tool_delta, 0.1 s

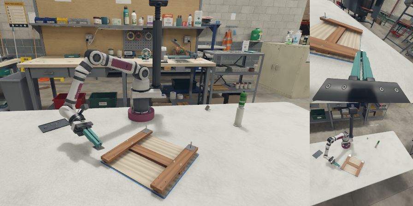R -229 439 658, 73 34 -60, -55 -23 -80, 5. Camera 1278, 1 36 93, 100 -2 0

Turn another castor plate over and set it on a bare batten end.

R503493501504503515495
